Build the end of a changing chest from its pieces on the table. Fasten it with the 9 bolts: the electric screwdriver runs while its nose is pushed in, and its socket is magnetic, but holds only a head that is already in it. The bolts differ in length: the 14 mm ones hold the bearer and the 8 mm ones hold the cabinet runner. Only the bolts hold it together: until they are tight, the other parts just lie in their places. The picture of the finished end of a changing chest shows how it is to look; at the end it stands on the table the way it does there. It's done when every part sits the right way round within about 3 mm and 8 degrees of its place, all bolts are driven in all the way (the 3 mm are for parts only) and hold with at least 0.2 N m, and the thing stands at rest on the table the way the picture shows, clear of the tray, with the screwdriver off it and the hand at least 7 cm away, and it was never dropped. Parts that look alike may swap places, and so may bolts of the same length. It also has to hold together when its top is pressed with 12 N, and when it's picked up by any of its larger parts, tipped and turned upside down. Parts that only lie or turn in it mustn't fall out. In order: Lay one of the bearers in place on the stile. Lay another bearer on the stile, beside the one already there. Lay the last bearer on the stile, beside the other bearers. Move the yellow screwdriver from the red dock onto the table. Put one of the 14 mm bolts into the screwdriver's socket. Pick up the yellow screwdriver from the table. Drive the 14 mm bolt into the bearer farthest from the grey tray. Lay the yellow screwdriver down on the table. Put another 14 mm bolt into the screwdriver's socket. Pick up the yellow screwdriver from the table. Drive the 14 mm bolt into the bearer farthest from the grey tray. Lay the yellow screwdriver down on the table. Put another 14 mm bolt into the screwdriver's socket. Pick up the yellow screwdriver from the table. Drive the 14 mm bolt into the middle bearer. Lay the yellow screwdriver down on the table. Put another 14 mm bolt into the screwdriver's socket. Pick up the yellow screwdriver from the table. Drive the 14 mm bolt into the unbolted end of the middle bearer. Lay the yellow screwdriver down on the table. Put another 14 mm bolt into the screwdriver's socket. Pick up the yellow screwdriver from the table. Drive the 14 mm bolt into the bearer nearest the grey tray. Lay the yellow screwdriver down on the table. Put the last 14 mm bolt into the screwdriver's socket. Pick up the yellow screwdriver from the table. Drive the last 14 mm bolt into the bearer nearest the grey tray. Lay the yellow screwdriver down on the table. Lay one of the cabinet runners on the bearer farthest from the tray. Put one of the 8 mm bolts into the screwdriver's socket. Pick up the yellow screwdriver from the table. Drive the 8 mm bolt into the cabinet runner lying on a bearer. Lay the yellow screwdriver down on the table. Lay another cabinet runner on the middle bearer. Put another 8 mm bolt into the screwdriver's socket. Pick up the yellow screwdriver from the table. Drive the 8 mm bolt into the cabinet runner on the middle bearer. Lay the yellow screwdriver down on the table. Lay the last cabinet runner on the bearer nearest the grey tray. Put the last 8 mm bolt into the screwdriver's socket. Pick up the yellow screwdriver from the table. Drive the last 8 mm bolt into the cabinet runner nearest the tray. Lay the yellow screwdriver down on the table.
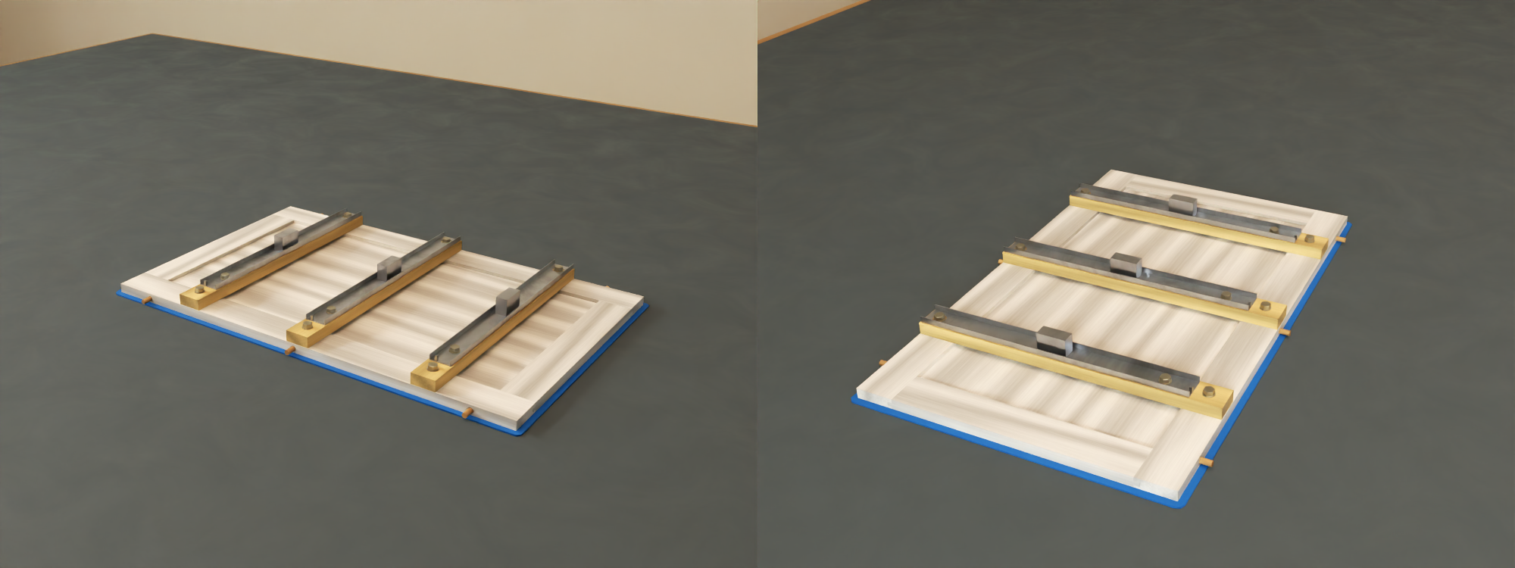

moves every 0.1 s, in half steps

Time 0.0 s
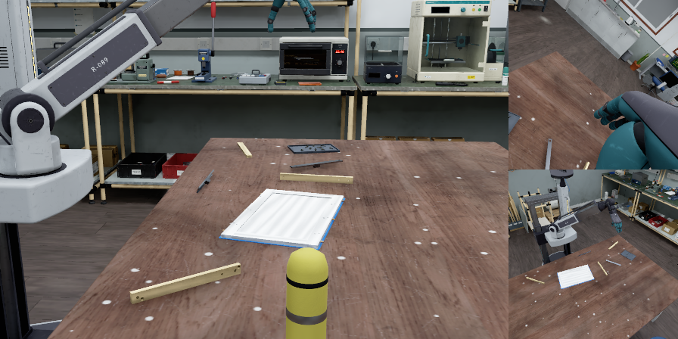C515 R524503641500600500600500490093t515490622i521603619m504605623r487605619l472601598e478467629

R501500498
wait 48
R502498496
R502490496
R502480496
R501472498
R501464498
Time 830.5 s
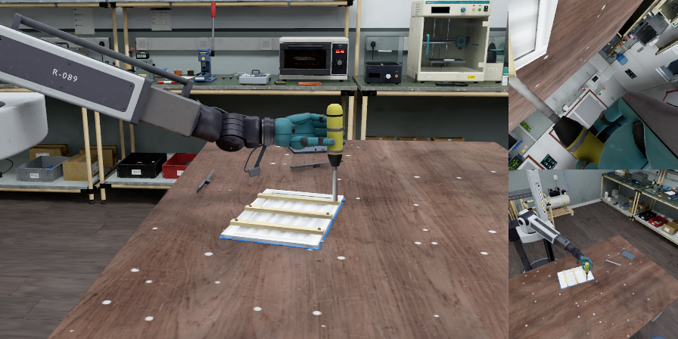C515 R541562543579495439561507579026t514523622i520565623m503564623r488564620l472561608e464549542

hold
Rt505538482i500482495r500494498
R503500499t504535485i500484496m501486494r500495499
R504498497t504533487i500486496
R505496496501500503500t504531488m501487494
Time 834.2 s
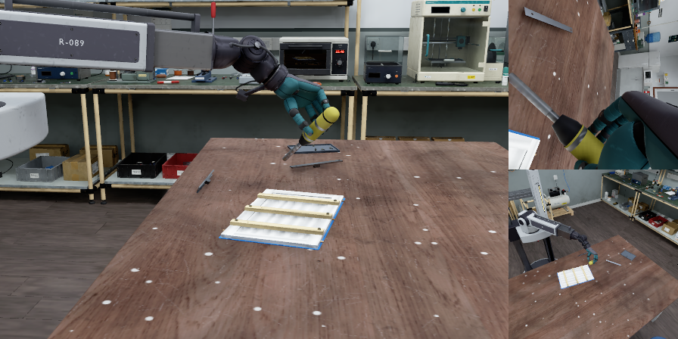C515 R532560565540579453572504569027t516523622i522566623m504564623r488563620l472561608e472515555

R456528565524512519500
R456528565524512519500
R456530565524512519500m501489495
R454532568525512517500
R455532567527514518500
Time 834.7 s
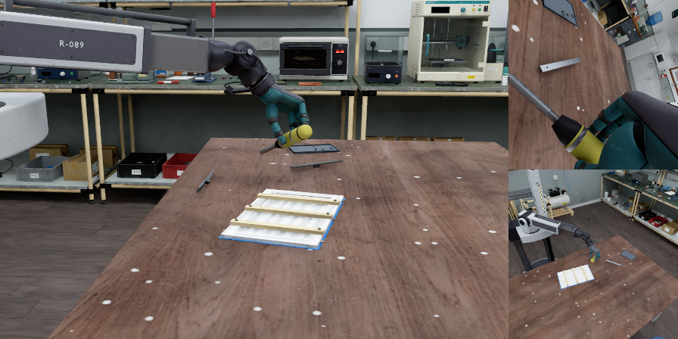C515 R520568582523591466579503562027t516523622i522566623m504564623r488563620l472561608e468518566

R456532565528514516500
R457534563526512515500
R455536562526512515500
R458542560525512513500
R463550551521510511500
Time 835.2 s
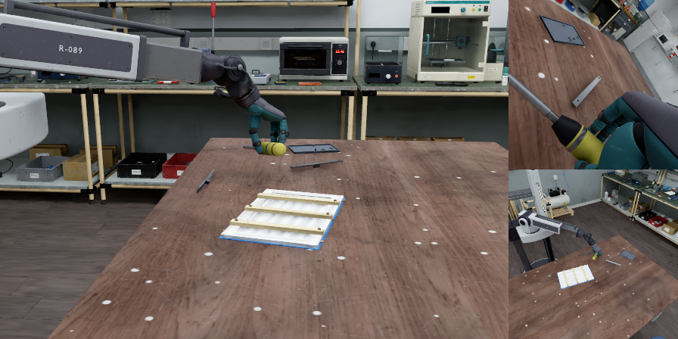C515 R506580602505599489586501551027t515522622i522565623m504564623r488563620l472561608e462525575

R474552538516506508500i499489497
R483550525512504506500
R492536512
R497520501504502502500i499489498
R499506497
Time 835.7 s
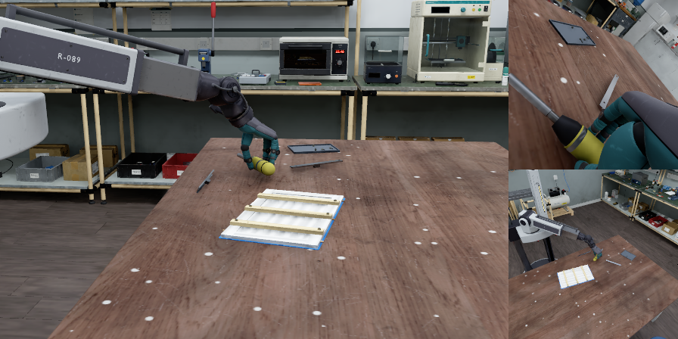C515 R501591609500600498588501548027t515522622i521565623m504564623r488563620l472561608e460535577

R501500498t500526492
hold
Ri500488497
hold
Rt500526491i500489497
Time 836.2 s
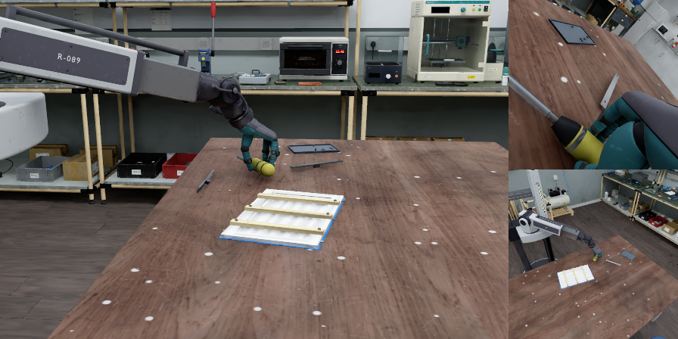C515 R501592609500600499588501548027t515522622i521565623m504564622r488563620l472561608e460535577

hold
hold
hold
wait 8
Ri499490498
Rt501526491
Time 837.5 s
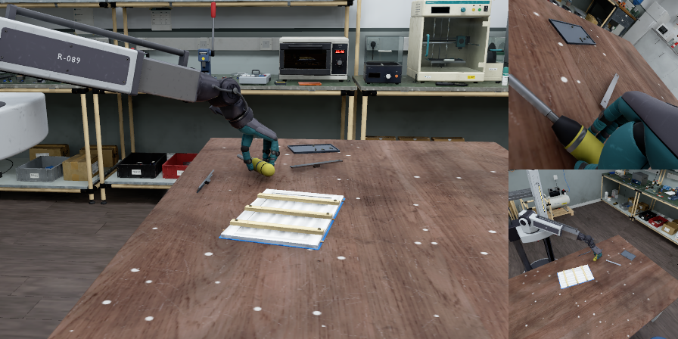C515 R501592609500600499588501548027t515522622i521565623m504564622r488563620l472561608e460535577

hold
R501500498i500489497
R501504498502498501500
R502504496504498502500
R502504496t500526491
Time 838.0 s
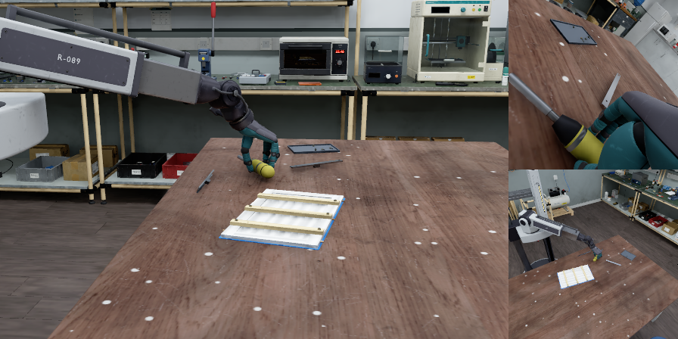C515 R501593609500600500587500549027t516522622i521565623m504564622r488563620l472561608e460536577

R502504496504500500500
R502504496
R502504496504498502500
R501504498
R501502498
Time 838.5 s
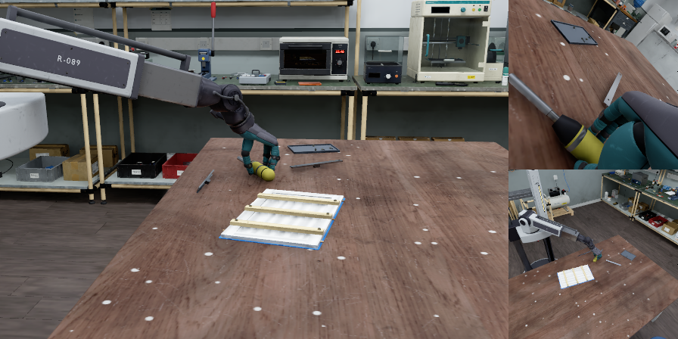C515 R501595609499600502587500549027t516522622i521565623m504564622r488563620l472561608e461538575

R501496498
hold
R501498498
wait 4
R501500498t500517495i500493498m500493497r500498499
Rt500504499i500498499m500498499r500499500
Rt500499500i500501500m500501500r500501500
Rl500501500
Rt500499500i500501500m500501500r500501500l500502500
Ri500501500m500501500r500502500
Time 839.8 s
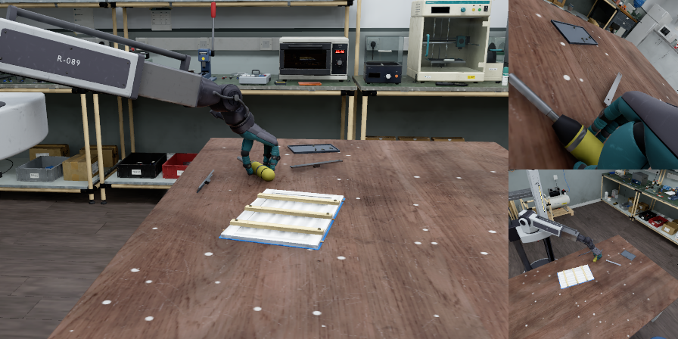C515 R501595609499600502587500549031t516520622i521567623m504565623r488564620l472562608e461538575

Rt500497500i500504500m500504500r500504500l501504500
Rt499496499i500507500m500509500r500509500l500508500
Rt499498500r500510500l500509500
Rt499501500l500510499
Rt499500500i500504500m500505500r500506499l500511499
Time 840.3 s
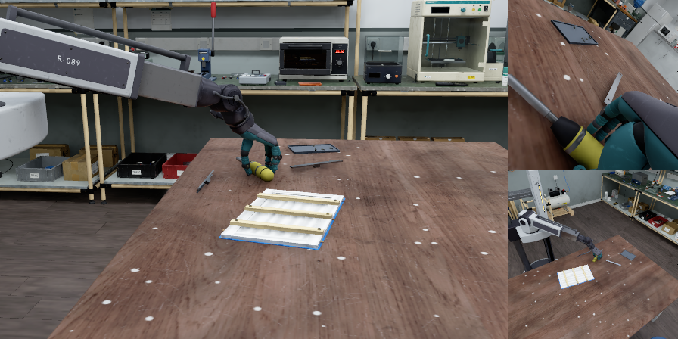C515 R501595609499600502587500549042t515517622i521574623m504574623r488574620l472571608e461538575

Rt500497500i500507500m500507500r500507499l500511498
Rt500494500i500508500m500508500r500508500l500508498
Rl500506499
Rt500497500
hold
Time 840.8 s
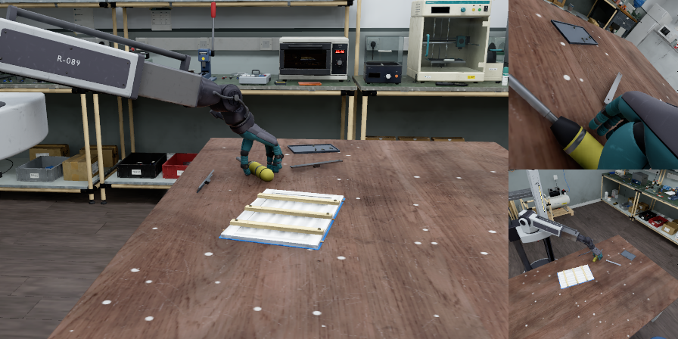C515 R501595609499600502587500549056t515512622i521582623m504583623r488583620l473584606e461538575

R501498498
R501492498
R501484498
R501474498498502499500
R503464499498506499500
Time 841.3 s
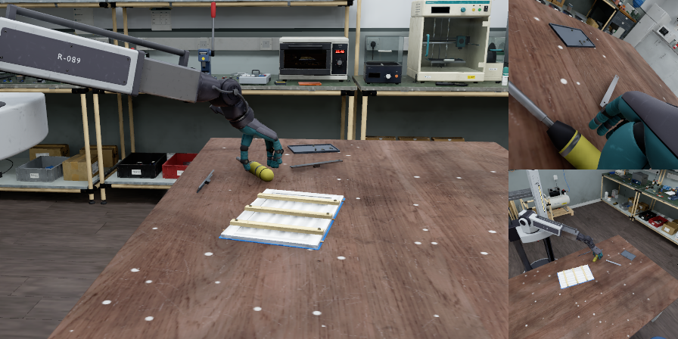C515 R501591609499600502588500548056t515512622i521583623m504583623r488584620l473585606e460535575

R503460499498510499500
R503462499498512499500
R501470498498510499500
R501482498498506499500
R501492498498504499500
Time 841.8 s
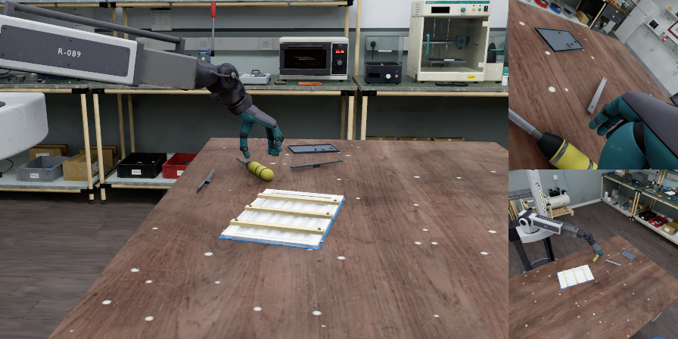C515 R501583609500600500591500541056t515512622i521583623m504583623r488584620l473585606e459528577

hold
hold
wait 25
R501498498
R501492498
R503486499
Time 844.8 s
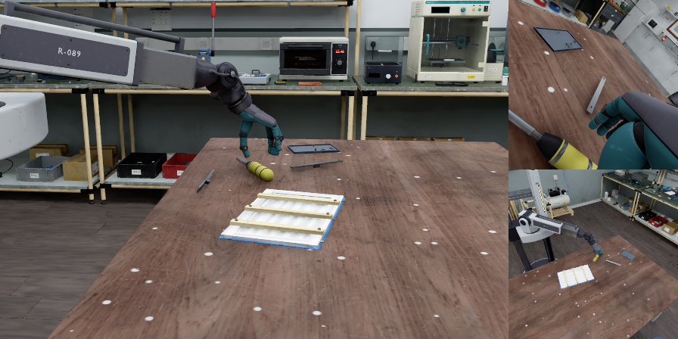C515 R501582609501600500591500541056t515512622i521583623m504583623r488584620l473585606e459527578

R503478499
R501472498
R501474498
R501482498
R502492496
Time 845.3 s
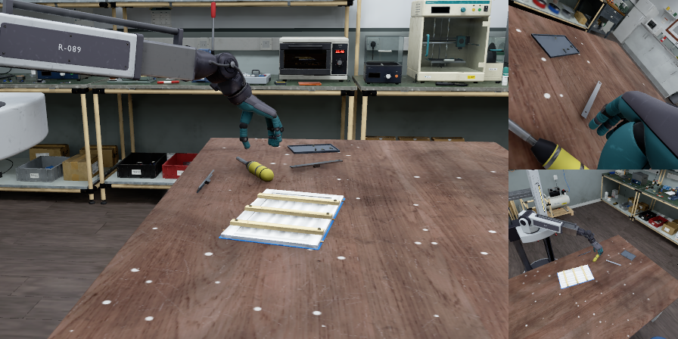C515 R501577609501600500591500541056t515512622i521583623m504583623r488584620l473585606e459523578

hold
hold
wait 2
B501501500
B505506500
B512515500
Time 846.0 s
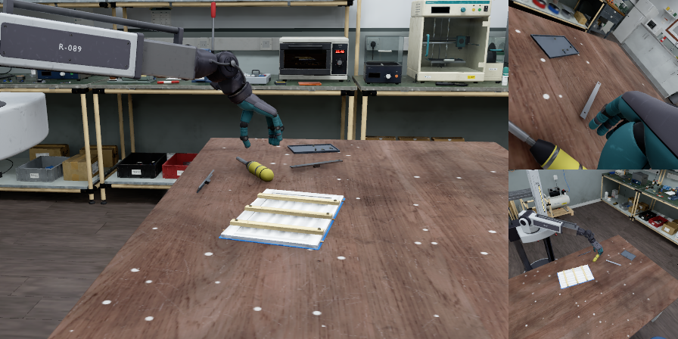C515 R502576609501600500591499541056t515512622i521583623m504583623r488584620l473585606e460522579

R504502502 B520525500
B527534500
B532542500
B536547500
B539550500
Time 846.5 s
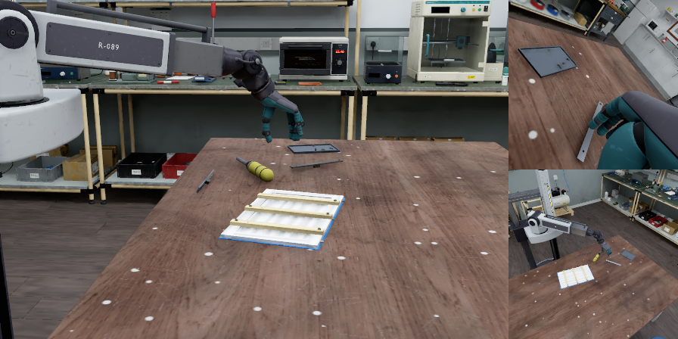C515 R519576627501600500591500541056t515512622i521583623m504583623r488584620l473585606e476522596

B540550500
B538547499
B534543499
B529537500
B523529500
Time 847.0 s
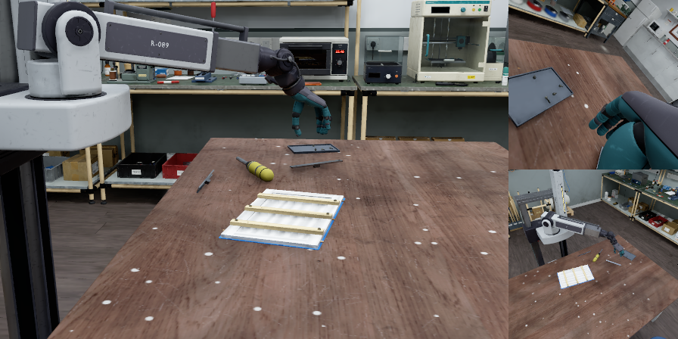C515 R540577649500600500591500540056t515512622i521583623m504583623r488584620l473585606e497522618

B516520500
hold
hold
hold
hold
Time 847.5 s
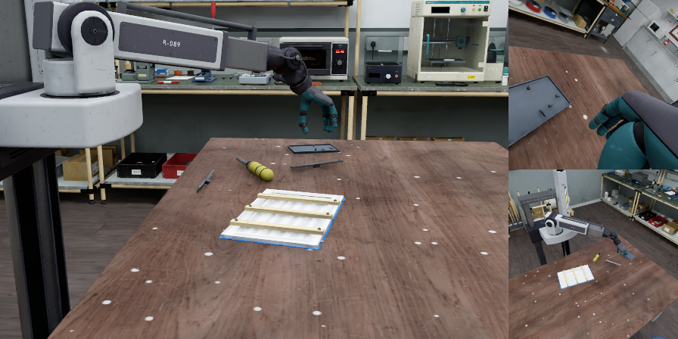C515 R544576653501600500591499540056t515512622i521583623m504583623r488584620l473585606e501522622

hold
hold
hold
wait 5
Rt500499500i500502500m500498500
Rt500494501i498508500m500487496r500493499l500498501
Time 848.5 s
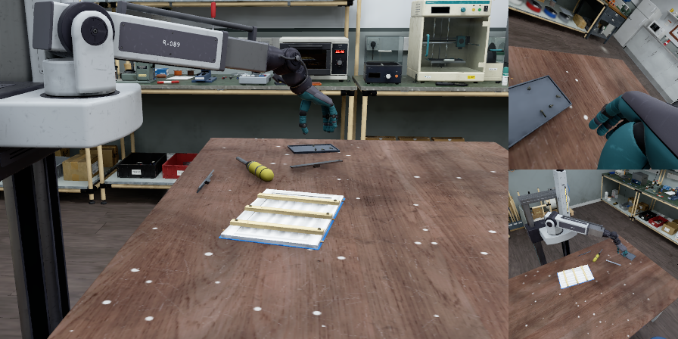C515 R544576654501600500591500540056t515512622i521583623m504583623r488584620l473585606e501522623

Rt500486501i496515498m501468485r500473491l502481501
Rt500481500i495517496m501463477r502458479l506462491
Rt500484499i496513496m502467468r503457463l508454473
Rm501482477r503474472l506466467
Rr502490483l504484474
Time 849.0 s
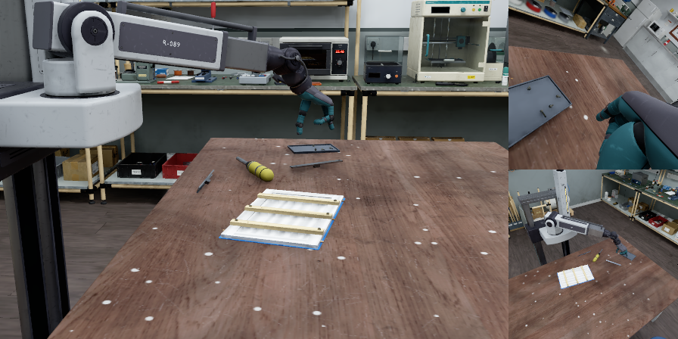C515 R544576654501600500591500540064t515491622i516602619m506538591r491534588l479537585e501522623

Rm500498496l502496489
Rr501498494l502499495
Rr500498494l501499497
Rt500502500i500499500
R504500502500496500500t500506500i500496501
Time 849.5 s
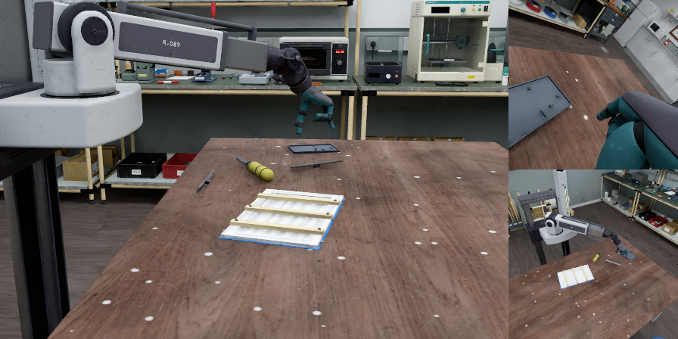C515 R544576654501600500591500540064t515490622i515603619m506537587r491531579l482532571e501522623

R507502508500488500500t500509500i500493502
R511504514499480497500t500510500i500491503r500500499
R514504521500474496500t500510499i499490501
R515504523500468496500t500511492i499489494
R514504525499466497500t500511487i500489488
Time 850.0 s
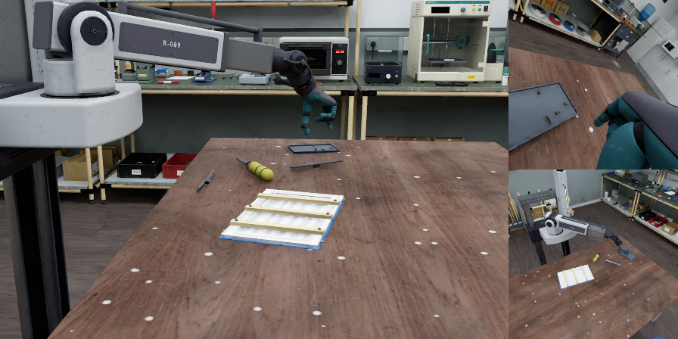C515 R546577658503600499584498555046t515503621i515592621m506537587r491531579l481532571e506524624

R516504526499466497500t501509487i502489485
R517504524500466496500t501509490i502490489
R517506524500466496500t502510494i502490494
R516506526502466496500t501511496i501490498
R516504526502466496500t501511498i501490500
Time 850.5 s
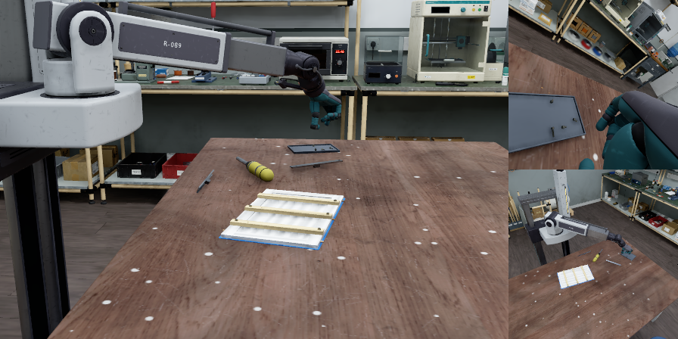C515 R551579666507600500559496580019t517521605i517573605m506536587r491531579l481532571e514525626

R517504524502466496500t501511499i501490500
R517504524502466496500t501509499i501495499
R517506524502466496500i501495499
R517506524502466496500t500499500i500498499
R516506526502466496500t499495499i500495498m500499498r500500498l501500498
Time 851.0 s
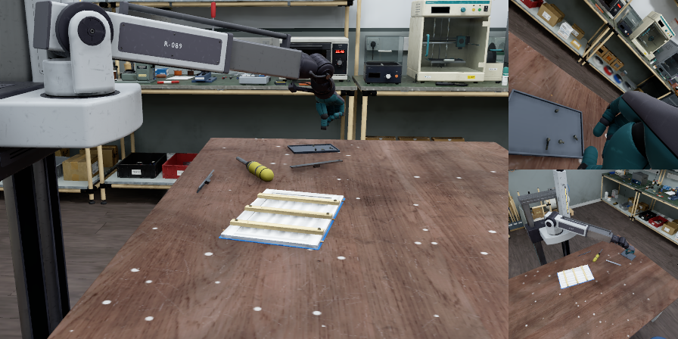C515 R555580673511599503531494595002t518533604i518564605m506536587r491531578l481532571e525528629

R516504526504466497500t500499498i501492497m501498496r500499496l502499496
R516504526504466497500t500503498i501492497m501498496r500499496
R517506524504468497500t501505499m500498496r500499496l502500496
R517506524504468497500t500505499m500498496r500499496l502500496
R516506522504468497500t500501502i499506503m499501503r500501503l500501502
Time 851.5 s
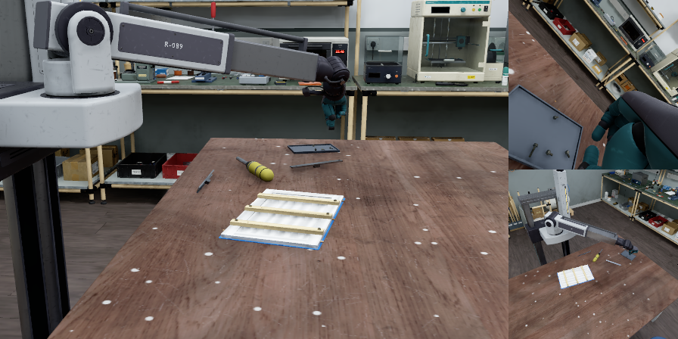C515 R559582680512599508503491600000t518534602i520555602m507534582r491530575l483531566e537530634

R514504521502470496500m500501503r500501503l500500504
R511504514501478498500
R507502508503488499500m500501502r500501501l500501502
R504500502m500501502l500501502
R500498500500498500500
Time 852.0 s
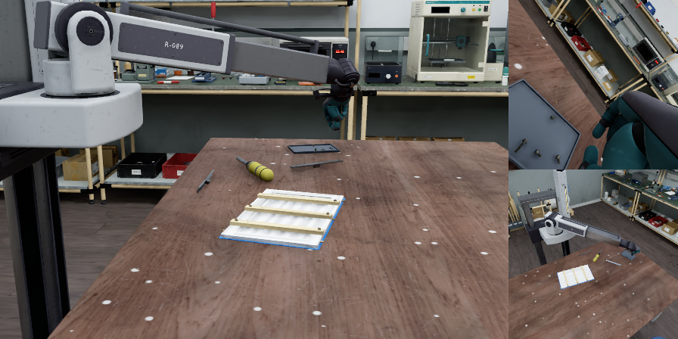C515 R561583685512598512483490598000t518534604i519561605m506535586r491532578l483532569e543531637

Rm500501501l499501502
hold
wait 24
R501496498
R501490498
R501482498
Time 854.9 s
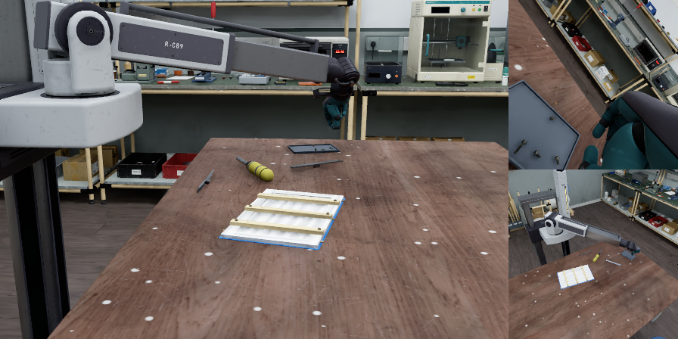C515 R561582685512599512483490598000t518534604i519562605m506536587r491532578l481532570e543531637

R501474498
R501474498
R501478498
R503486499
hold
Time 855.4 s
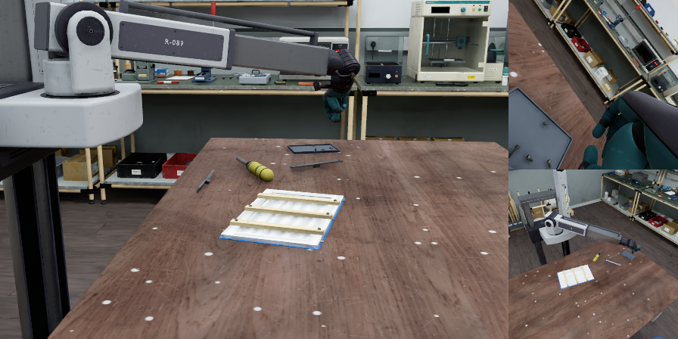C515 R561577685512599512483490598000t518534604i519562605m506536587r491532578l481532570e543526637

R501498498
hold
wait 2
B500504500
B500514500
B500527500
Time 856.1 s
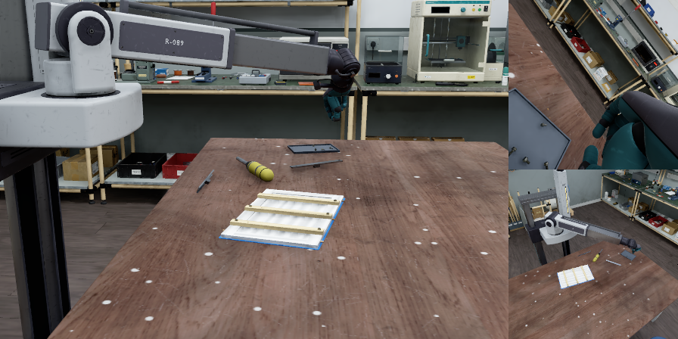C515 R561576686512599512483490598000t518534604i519562605m506536587r491532578l481532570e544526640

B500538500
B500545500
B500547500
B500544500
B500536500
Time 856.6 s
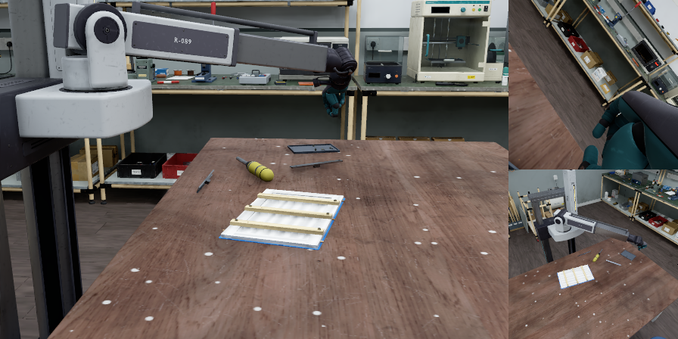C515 R563577708512599512483490598000t518534604i519562605m506536587r491532578l481532570e546526662

B500523500
hold
hold
hold
hold
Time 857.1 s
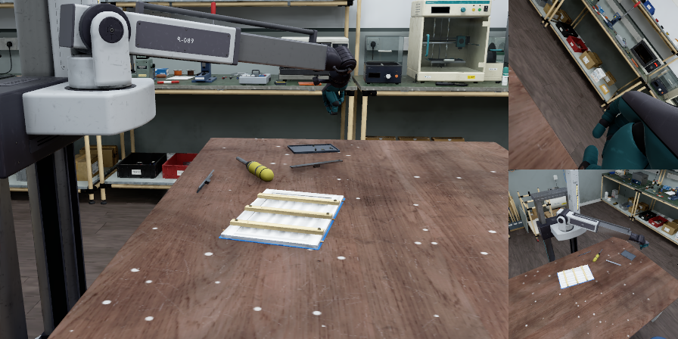C515 R564576715512599512483490598000t518534604i519562605m506536587r491532578l481533570e546525668

hold
hold
hold
hold
hold
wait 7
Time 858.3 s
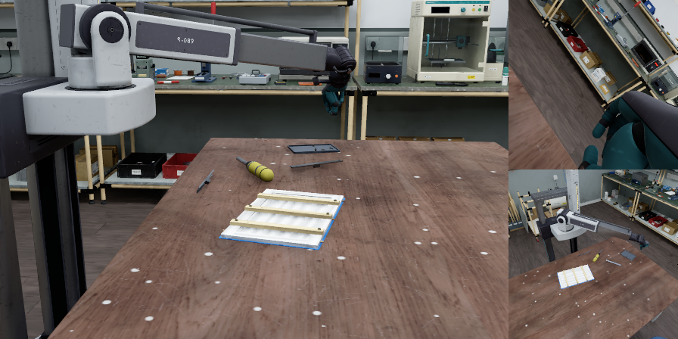C515 R564576715512599512483490598000t518534604i519562605m506536587r491532578l481533570e546526668

R500500496500498500500
R496500494498492499500
R495502488496486498500
R492502485495478497500
R489504481494472495500
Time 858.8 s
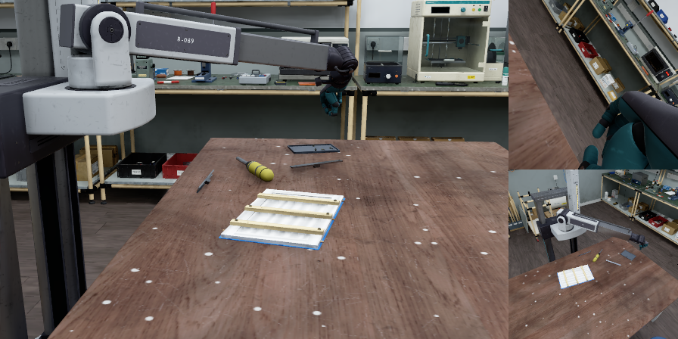C515 R562577713513599511470494595000t518534604i519562605m506536587r491532578l481533570e547525668

R489504478494470495500
R487504478493470496500
R489504478493468496500
R489504478493468496500
R488504476493470496500
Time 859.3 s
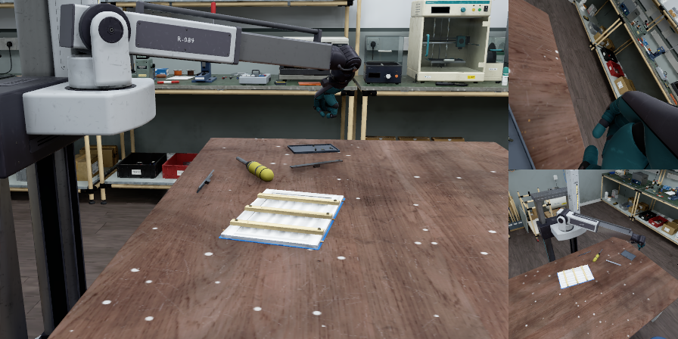C515 R559578707515599509444501583000t518534604i519562605m506536587r491532578l481533570e550525668

R488504476493468496500
R488506476493466496500
R490506475493466496500
R489506474495466497500
R489506474495466497500
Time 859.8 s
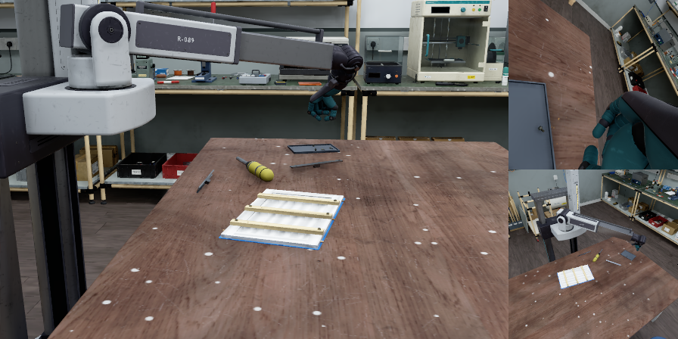C515 R555580701516598508421508561000t518534604i519562605m506536587r491532578l481533570e551525668

R488504476495466497500
R488504476494466499500
R486504475494466499500
R486506475494464499500
R488506476496464500500
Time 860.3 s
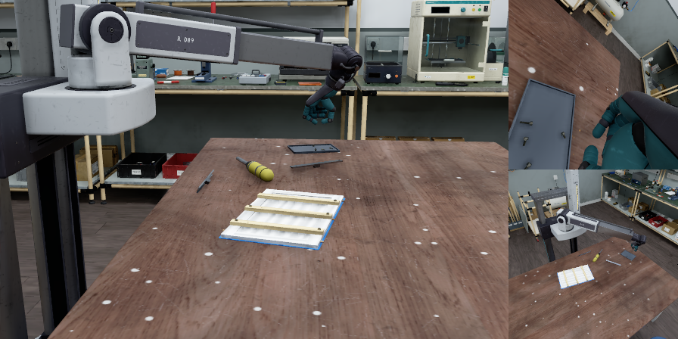C515 R552582695515598509406512532000t518534604i519562605m506536587r491532578l481533570e551525670

R489506474496466500500
R489506474496466498500
R489506474498466499500
R489504474497466501500
R489506474497468501500
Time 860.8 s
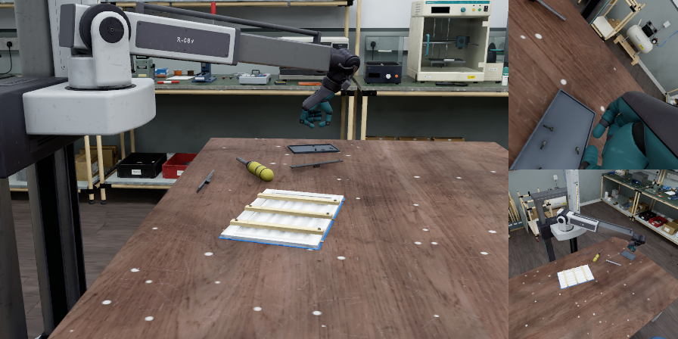C515 R548583688513599511401513501000t518534604i519562605m506536587r491532578l481533570e549526671

R488508476497470501500
R489516481497476501500
R496526487499484502500
R499528493499490502500
R500522496
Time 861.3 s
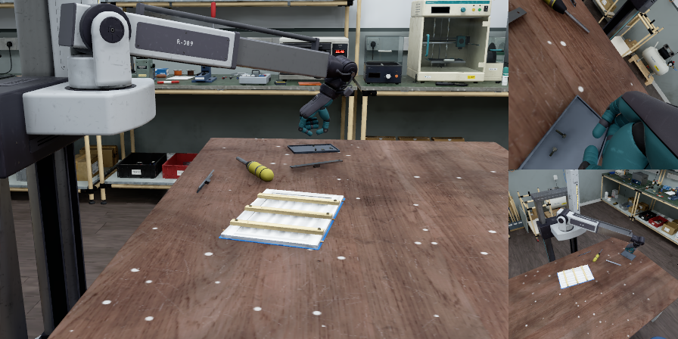C515 R546589685510599512402512484000t518534604i519562605m506536587r491532578l481533570e548531672

R499512497
R501504498
hold
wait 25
R502500496
R502504492
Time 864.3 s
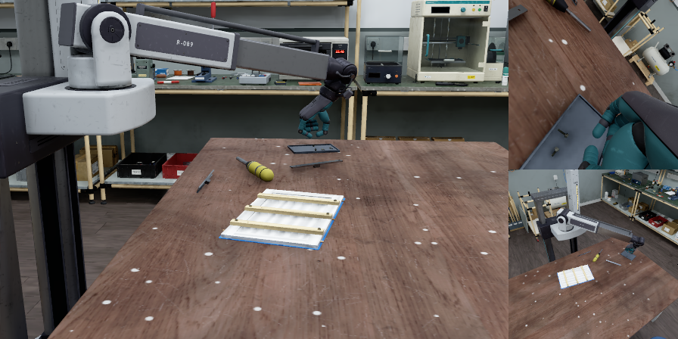C515 R546590685510599512402512484000t518534604i519562605m506536587r491532578l481533570e548533672

R503508486
R503514477
R503520472
R505526473500498500500
R505528478
